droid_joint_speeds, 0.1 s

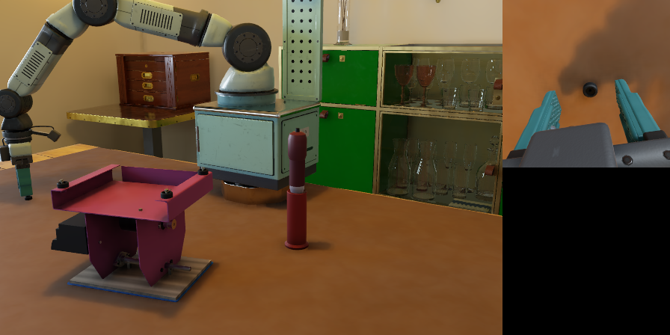R joints 48 67 -4 74 6 39 -28, 370 -483 35, 0 0 -100, -46 -89 0, 64. Camera 1062 734 417, -79 -56 -26, -57 82 -2

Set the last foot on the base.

[0.02, 0.04, 0.00, -0.02, 0.00, -0.02, -0.01, 0.55]
